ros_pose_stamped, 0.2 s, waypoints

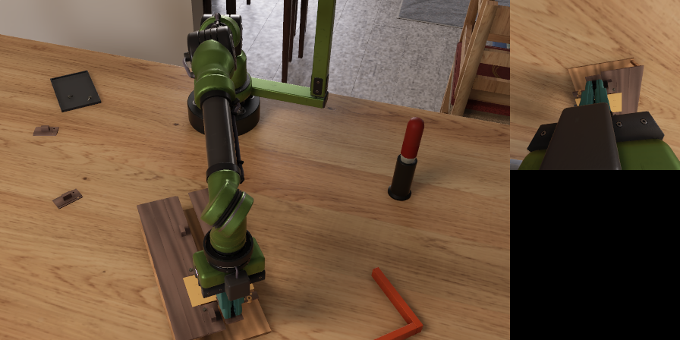R 552 206 80, 0 0 -100, 62 -79 0, 7. Camera 1050 395 856, -70 -21 -68, -29 96 1
pose: {position: {x: 0.5521, y: 0.2063, z: 0.0796}, orientation: {x: 0.945, y: 0.327, z: 0.000, w: 0.001}}
gripper: {position: 0.0068}

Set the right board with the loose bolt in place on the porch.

pose: {position: {x: 0.5513, y: 0.2062, z: 0.0779}, orientation: {x: 0.945, y: 0.327, z: 0.000, w: 0.001}}
gripper: {position: 0.0002}
